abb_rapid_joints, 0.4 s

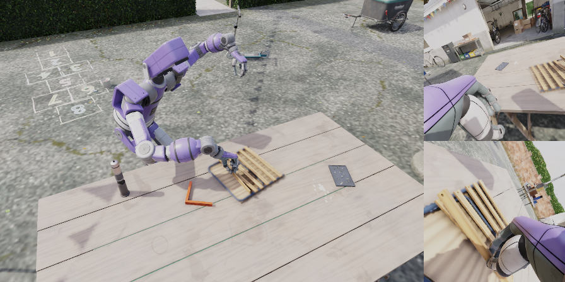R joints 95 38 -56 82 67 -58 -39, 674 -156 64, 37 -17 -91, 42 91 0, 0, tips 16 41 123, 24 56 125, 7 56 125, -10 43 56. L joints 97 100 -33 111 109 -72 16, 430 390 312, 7 -23 -97, -99 8 -9, 24, tips 15 -27 124, 24 -66 125, 7 -67 125, -10 -40 66. Torso joints 309. Base. Camera 1068 -1018 1063, -39 66 -64, 86 50 -1
T_ROB_R: MoveAbsJ [95.4,38.1,-56.0,82.4,67.0,-58.1,-38.5], vmax, fine, tool0;
T_ROB_R: g_MoveTo 0.3;
T_ROB_R: Set_thumb [16.5,41.1,123.3];
T_ROB_R: Set_index [23.8,56.4,124.6];
T_ROB_R: Set_middle [6.5,56.4,124.6];
T_ROB_R: Set_ring [-10.0,43.5,55.6];
T_ROB_L: MoveAbsJ [97.1,100.5,-33.4,110.5,108.6,-72.0,15.9], vmax, fine, tool0;
T_ROB_L: g_MoveTo 24.2;
T_ROB_L: Set_thumb [14.9,-27.3,123.8];
T_ROB_L: Set_index [23.9,-66.1,124.9];
T_ROB_L: Set_middle [6.6,-66.8,125.1];
T_ROB_L: Set_ring [-9.8,-40.2,65.6];
Set_torso [309.0];
Set_base [0.0,0.0,0.0];

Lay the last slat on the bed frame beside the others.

T_ROB_R: MoveAbsJ [93.2,38.8,-54.6,81.4,70.4,-54.8,-43.4], vmax, fine, tool0;
T_ROB_R: g_MoveTo 0.5;
T_ROB_R: Set_thumb [17.5,53.1,118.3];
T_ROB_R: Set_index [22.3,48.9,121.7];
T_ROB_R: Set_middle [6.3,50.8,122.3];
T_ROB_L: g_MoveTo 23.8;
T_ROB_L: Set_thumb [15.0,-27.1,123.8];
T_ROB_L: Set_ring [-9.9,-40.2,65.6];
